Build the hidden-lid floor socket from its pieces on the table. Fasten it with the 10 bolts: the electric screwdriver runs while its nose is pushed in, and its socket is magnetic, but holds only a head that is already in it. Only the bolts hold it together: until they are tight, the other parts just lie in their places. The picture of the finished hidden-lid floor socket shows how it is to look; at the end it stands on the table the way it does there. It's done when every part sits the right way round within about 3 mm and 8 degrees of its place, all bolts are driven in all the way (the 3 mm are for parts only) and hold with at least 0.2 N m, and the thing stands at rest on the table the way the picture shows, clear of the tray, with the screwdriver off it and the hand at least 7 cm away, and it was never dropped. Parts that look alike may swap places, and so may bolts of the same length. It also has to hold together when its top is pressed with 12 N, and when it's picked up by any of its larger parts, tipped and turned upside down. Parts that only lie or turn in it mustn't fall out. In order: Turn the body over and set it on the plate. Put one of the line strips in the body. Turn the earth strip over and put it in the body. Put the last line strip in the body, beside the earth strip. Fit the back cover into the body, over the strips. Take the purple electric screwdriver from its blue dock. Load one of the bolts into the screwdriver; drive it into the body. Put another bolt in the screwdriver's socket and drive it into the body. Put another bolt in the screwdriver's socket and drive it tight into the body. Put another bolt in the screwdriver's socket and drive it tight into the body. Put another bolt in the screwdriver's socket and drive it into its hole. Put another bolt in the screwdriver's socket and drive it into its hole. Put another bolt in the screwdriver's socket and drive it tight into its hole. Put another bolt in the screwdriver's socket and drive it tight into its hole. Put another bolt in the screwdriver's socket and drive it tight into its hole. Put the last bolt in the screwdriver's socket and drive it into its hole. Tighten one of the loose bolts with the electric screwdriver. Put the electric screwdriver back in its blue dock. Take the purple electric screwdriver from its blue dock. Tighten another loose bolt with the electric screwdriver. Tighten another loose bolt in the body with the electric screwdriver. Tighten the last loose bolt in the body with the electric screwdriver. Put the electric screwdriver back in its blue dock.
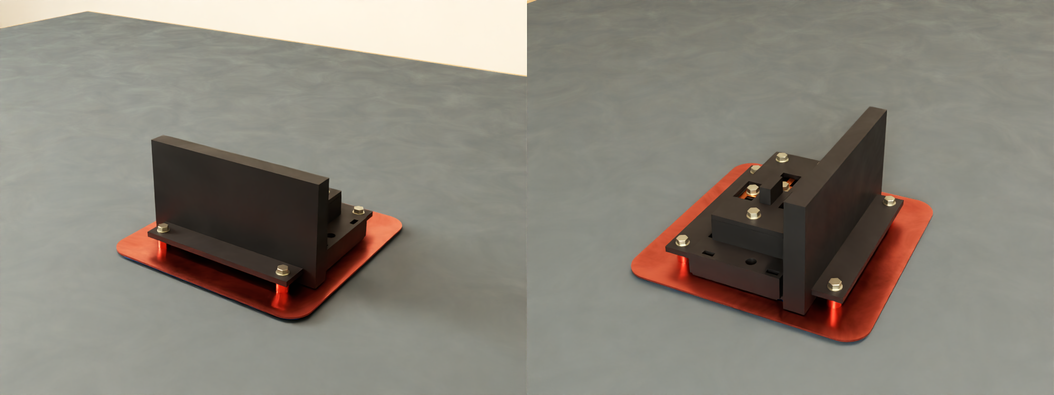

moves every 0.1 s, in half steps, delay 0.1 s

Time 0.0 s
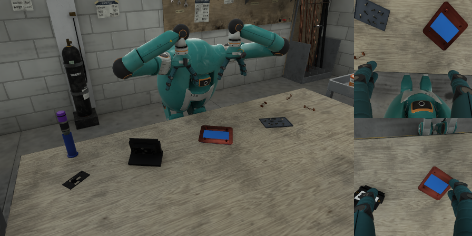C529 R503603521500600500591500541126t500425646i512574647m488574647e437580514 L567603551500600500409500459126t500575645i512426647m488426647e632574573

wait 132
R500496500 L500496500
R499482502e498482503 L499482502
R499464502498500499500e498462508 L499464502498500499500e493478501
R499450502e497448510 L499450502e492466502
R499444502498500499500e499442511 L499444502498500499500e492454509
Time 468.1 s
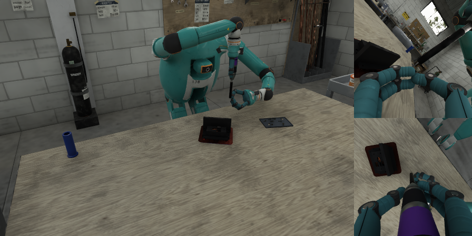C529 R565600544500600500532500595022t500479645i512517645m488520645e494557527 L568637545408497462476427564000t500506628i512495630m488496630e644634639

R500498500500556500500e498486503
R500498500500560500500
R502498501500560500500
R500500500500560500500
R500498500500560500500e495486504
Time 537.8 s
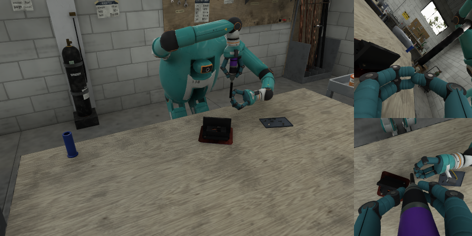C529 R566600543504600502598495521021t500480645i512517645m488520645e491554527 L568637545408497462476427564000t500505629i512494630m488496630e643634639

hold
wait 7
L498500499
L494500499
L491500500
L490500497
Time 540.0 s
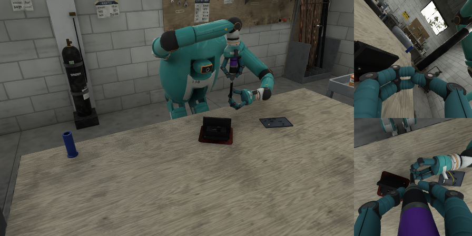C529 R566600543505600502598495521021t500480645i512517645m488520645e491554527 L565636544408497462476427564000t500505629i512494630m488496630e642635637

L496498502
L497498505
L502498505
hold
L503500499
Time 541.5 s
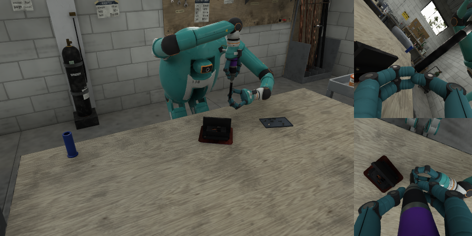C529 R565601543502600504564495577021t500480645i512516645m488520645e492558526 L564635544408497462476427564000t500505629i512494630m488496630e643635637

R498496499500450500500
R500492500498450499500
R500500500499452502500 L502502501
R500500500499466502500 L502500501
R500498500500506500500
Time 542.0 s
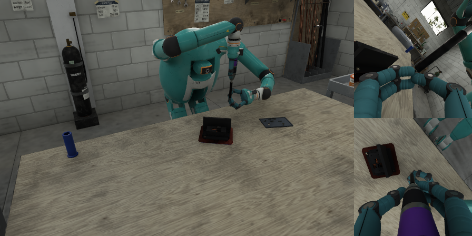C529 R565601543501600504527496596021t500480645i512517645m488520645e493560526 L564635544408497462476427564000t500505629i512494630m488496630e643635637

R499496502500538500500e494488503
R497496501499548502500
R500498500499550502500 L500500500
R500506500502552501500
R500494500500552500500m500474488
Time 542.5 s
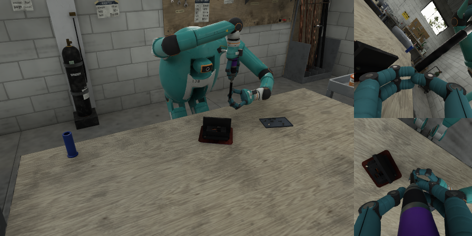C529 R565601543502600504559496580021t500480645i512517645m488520645e493559526 L564636544408497462476427564000t500505629i512494630m488496630e642634637

R499496502500550500500e495484502
R499498502499550502500 L500498500e505504498
R500498500499550502500
R500490500500548500500 L503492499
R497506501502548501500
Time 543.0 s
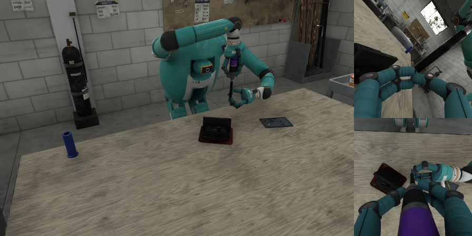C529 R565601543504600502592496539021t500480645i512517645m488520645e491554527 L564635544407497462476427564000t500505629i512494631m488496630e643635637

R499498502500542500500
R499498502500524500500
R500498500
hold
hold
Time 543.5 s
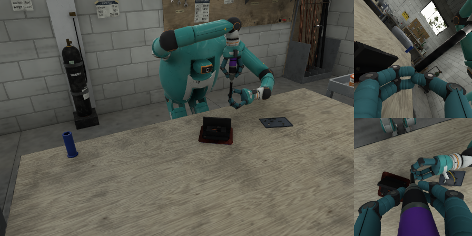C529 R565601543505600502598495520021t500480645i512517645m488520645e490554527 L564635544408497462476427564000t500505629i512494631m488496630e643635637

hold
L500502500
L500504500
L500508500
L499510502
L499512502
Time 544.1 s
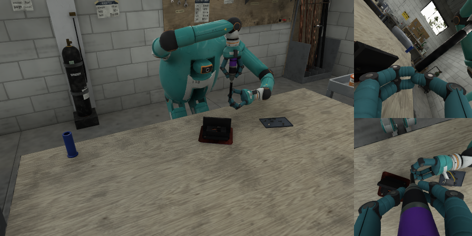C529 R565601543504600502598495521021t500480645i512517645m488520645e490554527 L564636544408497462476427564000t500505629i512494630m488496630e642635637

L499512502
L502508501t500498499
L503508502
L511504504
L518500508
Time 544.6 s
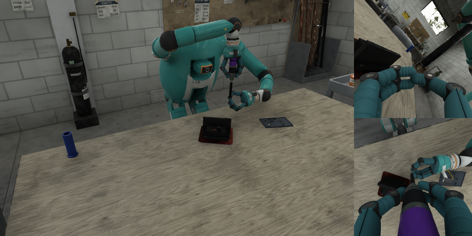C529 R565601543504600502598495521021t500480645i512517645m488520645e490554527 L565639544408497462476427564000t500504629i512495630m488496630e641636638

L517498507
hold
hold
hold
hold
hold
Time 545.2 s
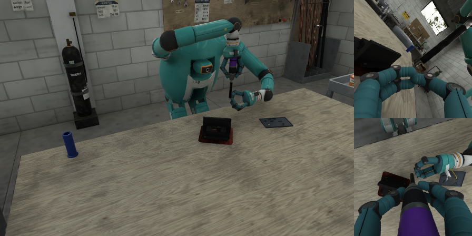C529 R565601543504600502598496521021t500480645i512517645m488520645e490554527 L567639545408497462476427564000t500504629i512495630m488496630e642636639

hold
hold
hold
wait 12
R499498497 L504502500t500500499i500500499m500501500
R499496493 L512502502t500501500i500500501m500500501
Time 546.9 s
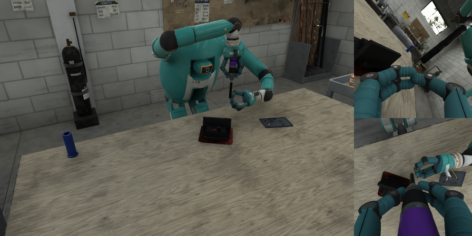C529 R565601543504600502598495521021t500480645i512517645m488520645e490554527 L568639545408497462476427564000t500504629i512495630m488496630e642636639

R496498479 L525502509503500499500t500507501i500494501m500494501
R492502461 L538502514507500499500t500508501i500493501m500493500
R488512440 L546502517519498499500m500494500
R483520424 L551502515534496496500t500503500
R479524415 L548504509549496495500e549428507
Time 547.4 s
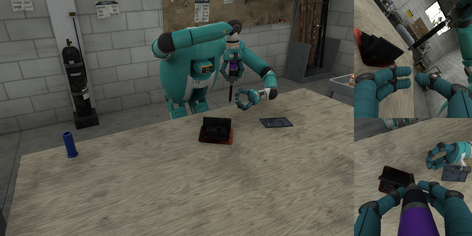C529 R563603530504600502598496521021t500480645i512517645m488520645e486557525 L578639549408504461474419552006t500513630i512489630m488489630e648629645

R478524414 L538504498560494495500
R479528412 L533504494566490494500
R480532413 L533504491567486492500
R481540416 L533504491567482492500
R483548424 L531504490567478492500
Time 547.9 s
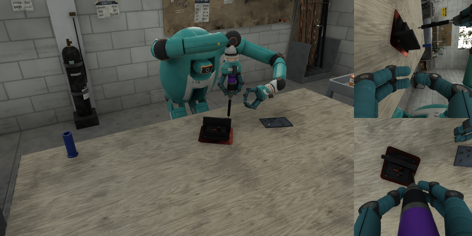C529 R557611508504600502598496521021t500480645i512517645m488520645e483563523 L587641548413530462468405500007t500512629i512488631m488489630e657611641

R484554438e502522497 L531504490565474491500
R487554454499500502500 L530504487563472490500
R492546473 L529506489560468491500
R495542488 L530508492559464490500
R498520496 L531502490555462488500
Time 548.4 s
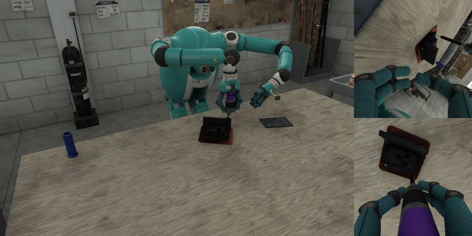C529 R554627495503600502598496521021t500480645i512517645m488520645e483571522 L597644545427561468472431433007t500512629i512488631m488489630e661588632

R498506499 L533502491554460487500
L531504490554456487500
L530506487552452486500
L528506486548448484500
L529504484545448482500
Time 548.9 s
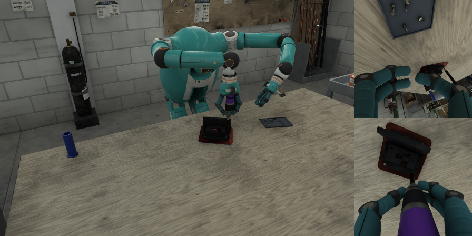C529 R554628494503600502598496521021t500480645i512517645m488520645e483572522 L606646542449583477502474403007t500513629i512488631m488489630e658576624

L531504485540446481500
L530506487537444479500
L529508489533444478500
L529506489532442477500e474468456
Re498498499 L529506489527440476500
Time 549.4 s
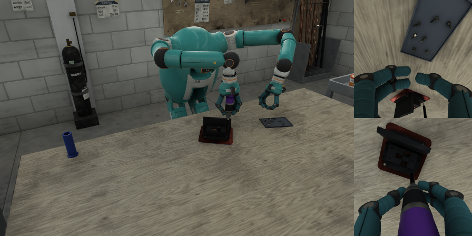C529 R554628494503600502598496521021t500480645i512517645m488520645e483572522 L614648539473595487545501411007t500512629i512488631m488489630e654570615

L526508490524438474500
R502492501 L522512489518444476500
L515528494515456481500
L509528496511470485500
L503526499505482491500
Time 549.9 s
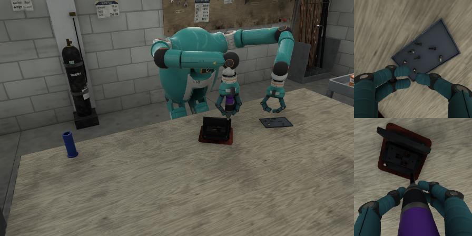C529 R554628495503600502598496521021t500480645i512517645m488520645e483572522 L621652537496600498583502444007t500512629i512488631m488489630e647565604

L501518503502490497500
L501510503501496498500
hold
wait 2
R500498500
hold
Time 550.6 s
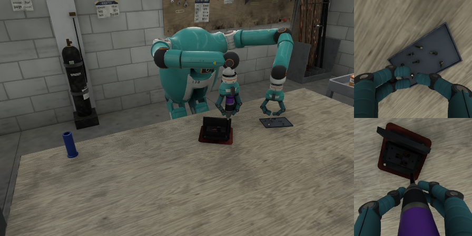C529 R554628494503600502598496521021t500480645i512517645m488520645e483572522 L621656537500600500586500449007t500512629i512488631m488489630e645567601

hold
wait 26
R500500500
R503502499
R503504499
R501504498
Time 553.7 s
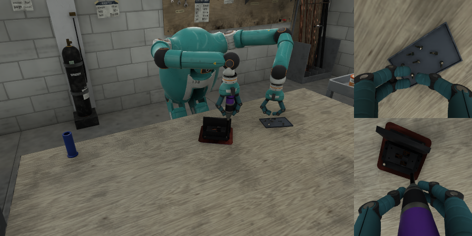C529 R554629494503600502598496521021t500480645i512517645m488520645e483572522 L621656537500600500586500449007t500512629i512488631m488489630e645567601

R500504500
R500504500
R500504500
R500504500
R499504502
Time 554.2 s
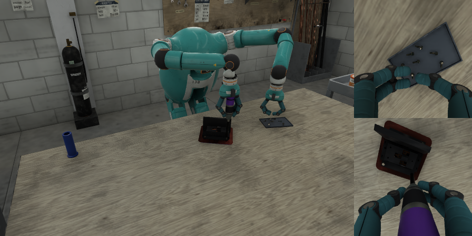C529 R554630494503600502598496521021t500480645i512517645m488520645e483573522 L621656537500600500586500449007t500512629i512488631m488489630e645567601

R501504503
R502504501
hold
R502502501
R500498500
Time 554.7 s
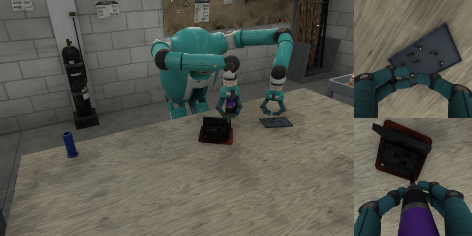C529 R554631494503600502598496521021t500480645i512516645m488520645e483573522 L621656537500600500586500449007t500512629i512488631m488489630e645566601

R500498500
hold
hold
hold
hold
